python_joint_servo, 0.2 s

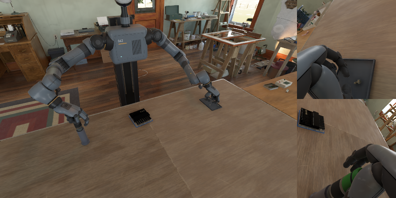R joints 16 69 -4 90 99 -79 -54, 539 -430 172, 0 0 -100, 48 88 0, 70, tips 17 3 124, 27 90 125, 6 90 125, -13 40 66. L joints 4 51 -17 94 16 -66 68, 554 480 25, 0 -1 -100, -73 -68 1, 5, tips 17 -31 107, 25 -61 109, 6 -44 75, -13 -40 67. Torso joints 648. Base. Camera 1181 -288 722, -74 30 -60, 38 92 -2
right.servo_j([0.276, 1.196, -0.070, 1.574, 1.735, -1.385, -0.951])
right.gripper.move(0.070)
right.move_thumb(0.017, 0.003, 0.124)
right.move_index(0.027, 0.090, 0.125)
right.move_middle(0.006, 0.090, 0.125)
right.move_ring(-0.013, 0.040, 0.066)
left.servo_j([0.073, 0.889, -0.301, 1.641, 0.281, -1.149, 1.185])
left.gripper.move(0.005)
left.move_thumb(0.017, -0.031, 0.107)
left.move_index(0.025, -0.061, 0.109)
left.move_middle(0.006, -0.044, 0.075)
left.move_ring(-0.013, -0.040, 0.067)
torso.move(0.648)
base.move(0.000, 0.000, 0.000)

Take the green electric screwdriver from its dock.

right.gripper.move(0.062)
right.move_thumb(0.017, 0.007, 0.124)
right.move_index(0.027, 0.088, 0.125)
right.move_middle(0.006, 0.085, 0.125)
left.gripper.move(0.004)
left.move_middle(0.006, -0.044, 0.074)
left.move_ring(-0.013, -0.040, 0.066)
